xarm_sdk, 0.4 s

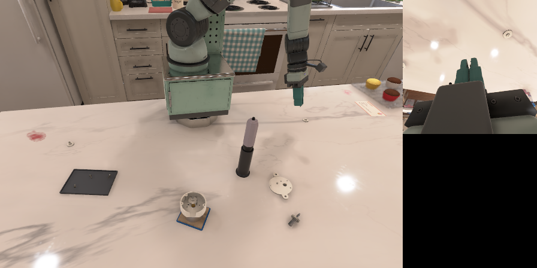R 157 383 128, 32 16 -93, -65 76 -9, 6. Camera 847 -150 596, -76 16 -63, 19 98 2
arm.set_servo_cartesian([157.0, 382.7, 128.2, -174.3, 20.0, -137.4])
arm.set_gripper_position(55)

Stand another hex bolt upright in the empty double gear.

arm.set_servo_cartesian([118.4, 451.3, 68.7, -179.9, 30.4, -144.8])
arm.set_gripper_position(1)
